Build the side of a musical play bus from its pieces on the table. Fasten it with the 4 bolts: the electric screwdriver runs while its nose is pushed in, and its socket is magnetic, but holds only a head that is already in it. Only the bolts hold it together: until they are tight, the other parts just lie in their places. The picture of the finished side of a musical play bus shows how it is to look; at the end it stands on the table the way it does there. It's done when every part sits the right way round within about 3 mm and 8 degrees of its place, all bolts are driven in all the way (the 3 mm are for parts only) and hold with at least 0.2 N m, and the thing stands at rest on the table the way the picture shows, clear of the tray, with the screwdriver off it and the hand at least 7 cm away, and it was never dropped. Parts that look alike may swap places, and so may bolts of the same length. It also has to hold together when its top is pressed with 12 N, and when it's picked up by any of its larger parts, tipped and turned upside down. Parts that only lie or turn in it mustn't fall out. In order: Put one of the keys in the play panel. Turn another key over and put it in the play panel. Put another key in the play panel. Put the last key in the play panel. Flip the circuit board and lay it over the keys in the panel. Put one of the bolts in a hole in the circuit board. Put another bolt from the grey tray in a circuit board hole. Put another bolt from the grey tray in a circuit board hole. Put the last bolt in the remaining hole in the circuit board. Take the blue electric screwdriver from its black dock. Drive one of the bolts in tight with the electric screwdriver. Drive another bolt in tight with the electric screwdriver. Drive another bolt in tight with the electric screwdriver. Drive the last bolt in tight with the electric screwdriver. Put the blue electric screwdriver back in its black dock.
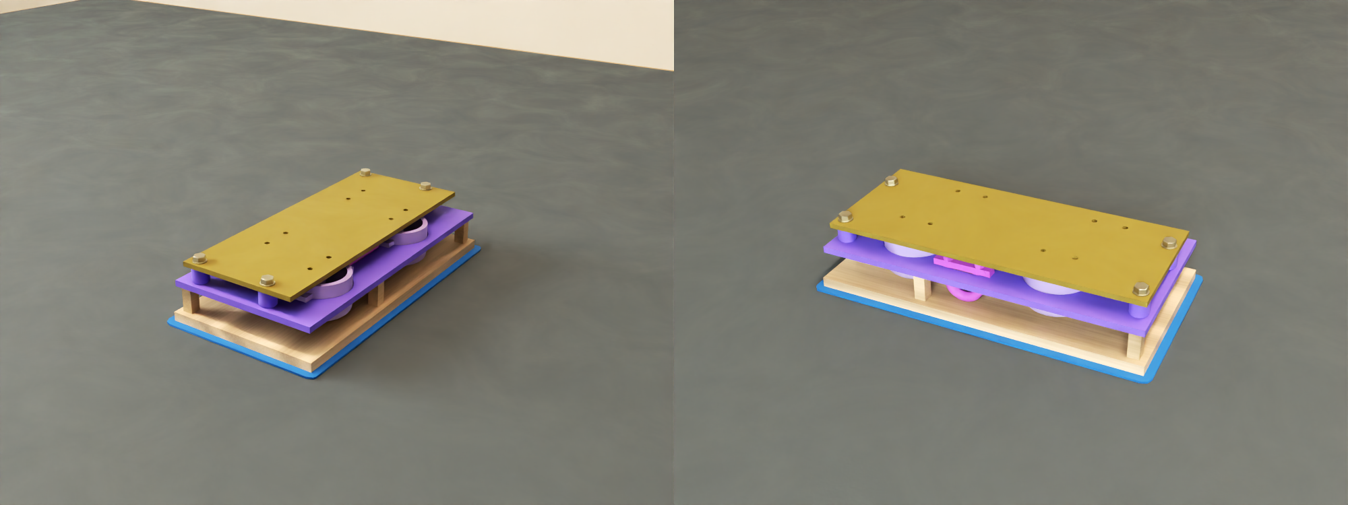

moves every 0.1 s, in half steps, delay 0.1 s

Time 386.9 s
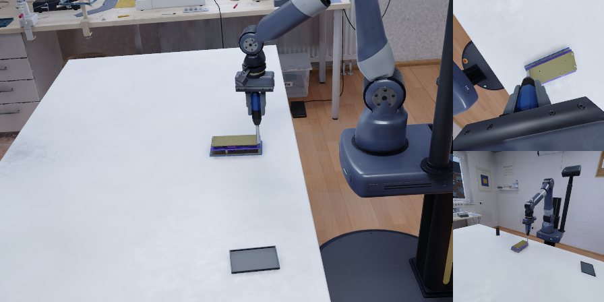C531 R509694623500600501402500517028e574584609

R500510500
hold
hold
R502510500
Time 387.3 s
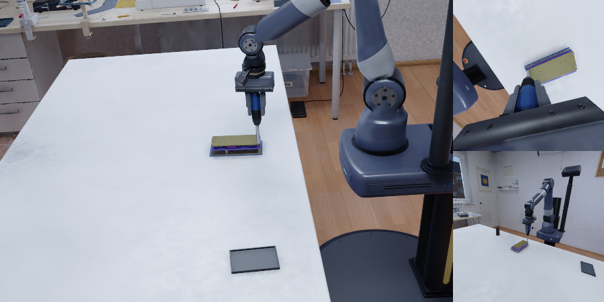C531 R509694623500600501402500518028e574584609

hold
hold
hold
hold
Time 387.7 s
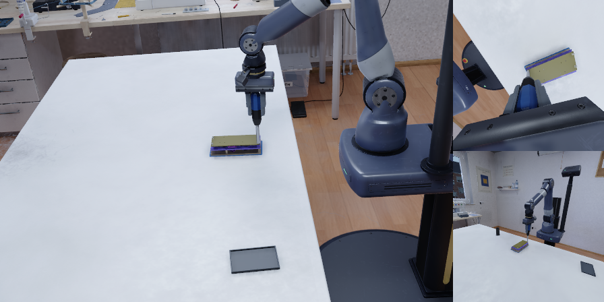C531 R509694623500600500401500517028e574584609

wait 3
R500510500
R498508500499500496500
R494504501498500489500
R487502501499500485500
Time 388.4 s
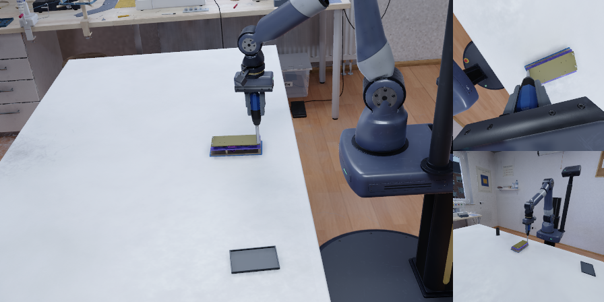C531 R508694623502600500402502517028e573584609

R483502502498500481500
R481504504497500477500
R477506503498500475500
R477508503498500473500
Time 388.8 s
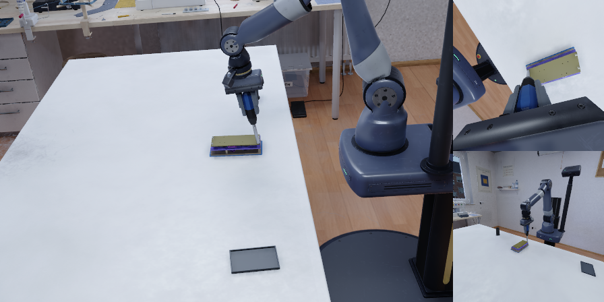C531 R504694623519598499403519517028e564587611

R476510505498500473500
R479512503498500473500
R479510503500500475500
R481506502499500479500
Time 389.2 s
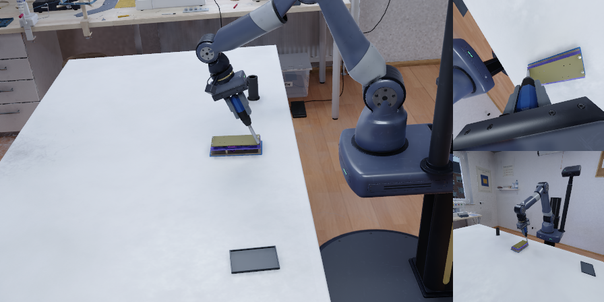C531 R499695624539592497409539517028e549596613

R479496501499498487500
R469478499502498500500
R457464498502500517500
R441460496502500535500
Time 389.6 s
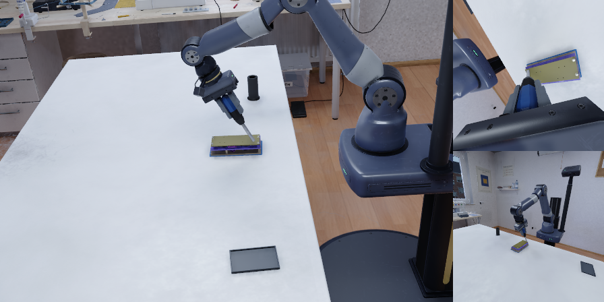C531 R492693624544590498412544516028e541601613

R429466497503500548500
R428482499503500548500
R436492499502500544500
R455498500503500531500
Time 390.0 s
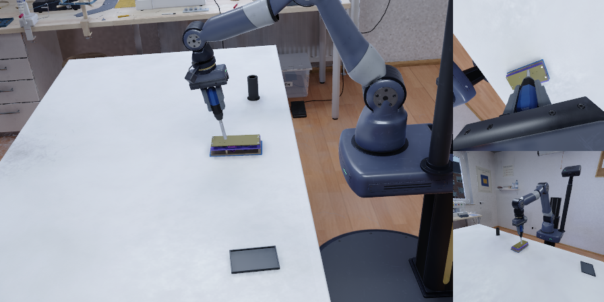C531 R478688623513599499402513517028e547597612

R476502498502500519500
R490502500
hold
R502498500500502502500
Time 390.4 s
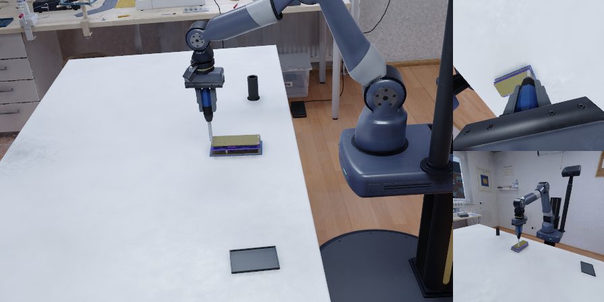C531 R472688623501600500401501517028e549595611

hold
R502496500500500500500
R502496500
hold
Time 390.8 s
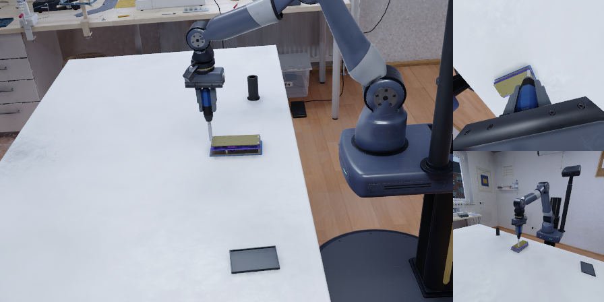C531 R472688623500600500402500517028e549595611

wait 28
R501500502
R503506507
R504510511
R503510513
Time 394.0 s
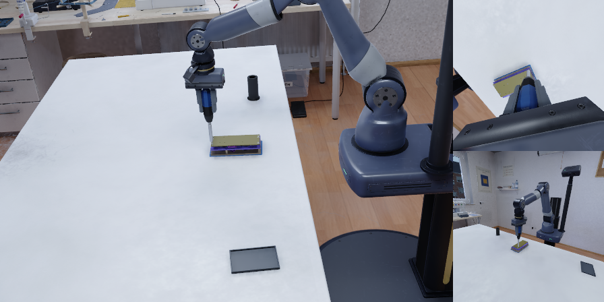C531 R472689624501600500401500517028e549595611

R502508511
R501504504
R500502500
hold
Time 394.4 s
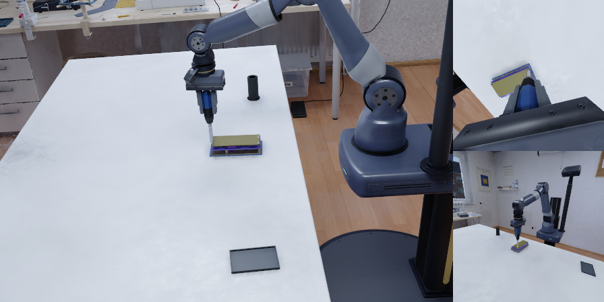C531 R473691626500600500402500517028e548596612

R502500500
R502500500
R502500500
R502500500
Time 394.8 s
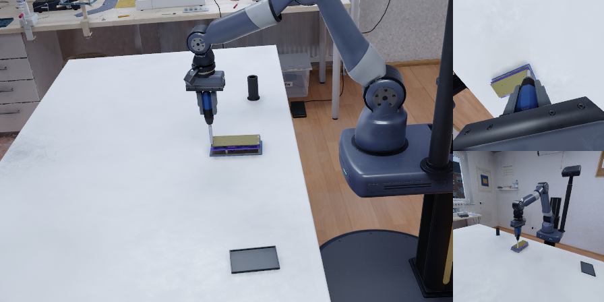C531 R472692625501600500401501517028e548596612

R502502500
R502504500
R502508500
R502510500
hold
R502508500
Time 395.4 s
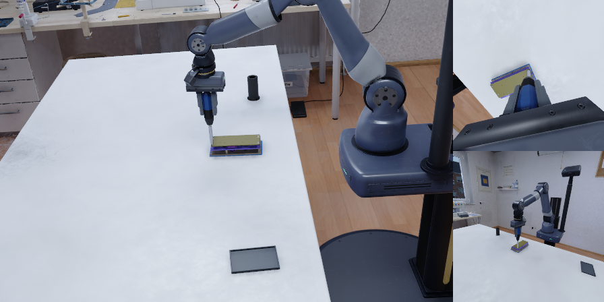C531 R473692625500600500402500517028e547596612

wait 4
R502508499
hold
hold
hold
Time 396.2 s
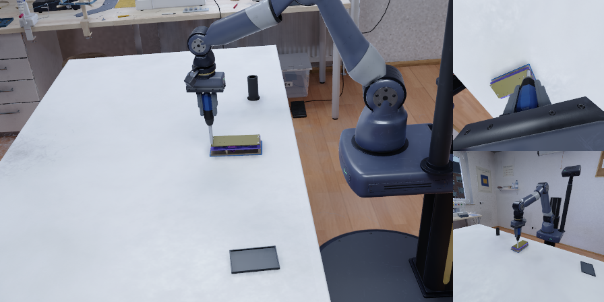C531 R473693625500600501402500517028e547596612

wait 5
R502510500
hold
R502510499
R502512499
hold
hold
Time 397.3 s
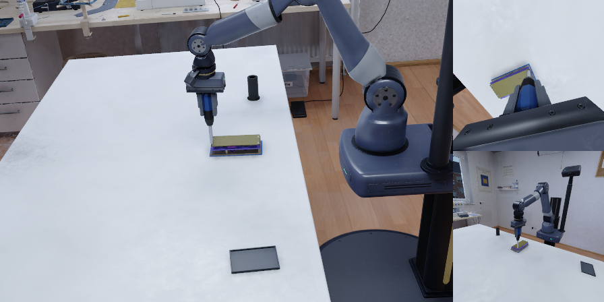C531 R473693625500600501402500517028e547596612

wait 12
R502512500
hold
hold
hold
hold
hold
hold
hold
hold
hold
hold
hold
R502508500
R502504499
R502500499
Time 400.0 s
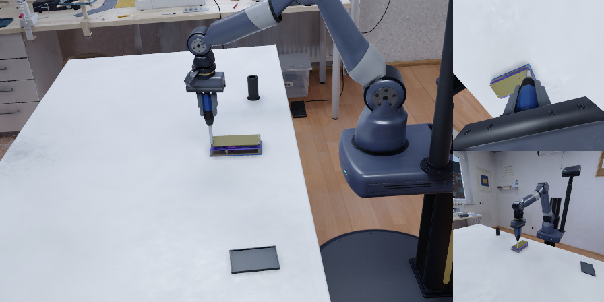C531 R473693625500600501402500517028e547597612

R502496499
R500492498
R501488494
R500482492
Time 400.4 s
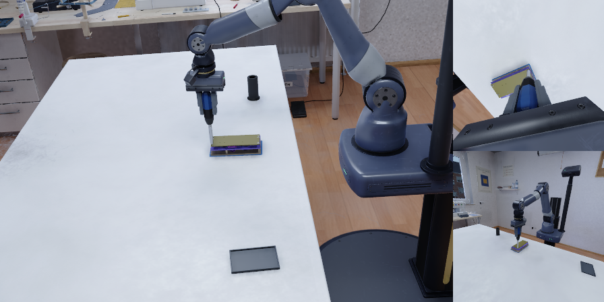C531 R472691625501600501401500517028e548596612

R500482492
R501488494
R501494496
hold
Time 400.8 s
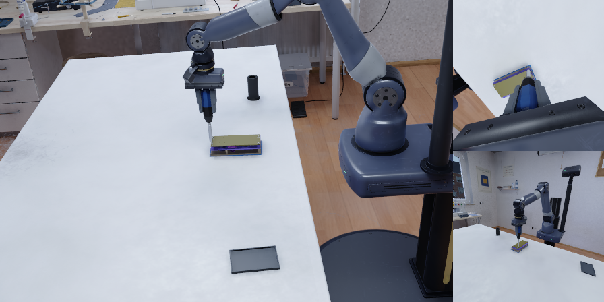C531 R472689623500600500401500517028e549596611

hold
hold
hold
hold
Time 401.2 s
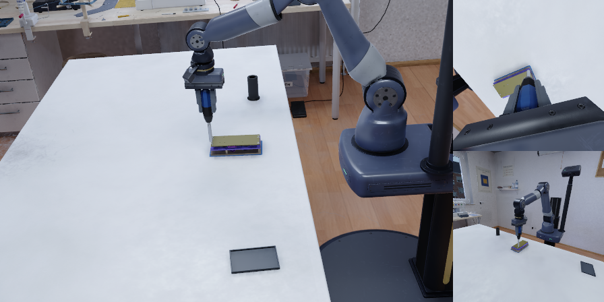C531 R472689623500600500401500517028e549596611

hold
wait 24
R502500509496500499500
R499504520489500495500
R497508528483500494500
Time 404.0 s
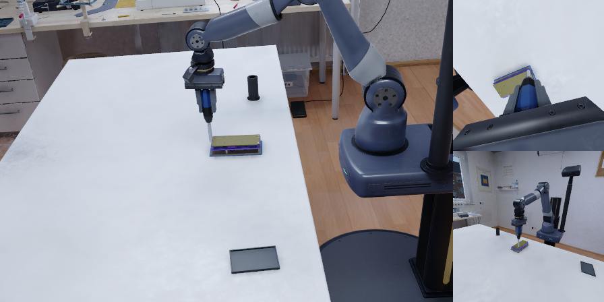C531 R472689623501600500401501517028e548596612

R497506528483500494500
R499504520487500495500
R500504508
hold
